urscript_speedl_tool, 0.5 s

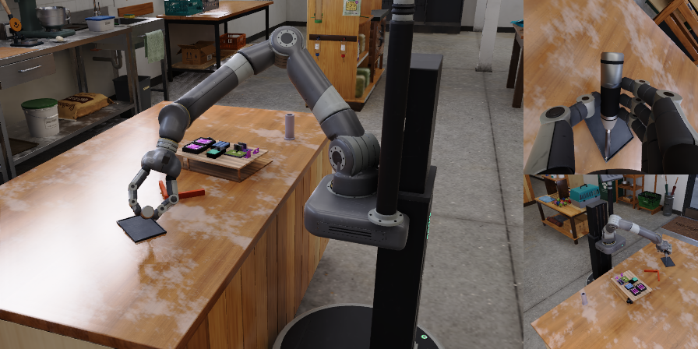R -329 664 1315, -27 78 -56, -93 -37 -7, 27, tips 0 -27 175, 30 24 178, 0 24 178, -30 24 177. Base. Camera 751, -1 39 92, 100 2 0

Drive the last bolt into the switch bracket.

speedl(in_tool([-0.009, -0.003, 0.018, -0.03, -0.15, -0.02]), a=5)
rq_move(233)
set_thumb([0.000, 0.000, 0.000])
set_index([0.000, 0.000, 0.000])
set_middle([0.000, 0.000, 0.000])
set_ring([0.000, 0.000, 0.000])
set_base([0.000, 0.000, 0.002])
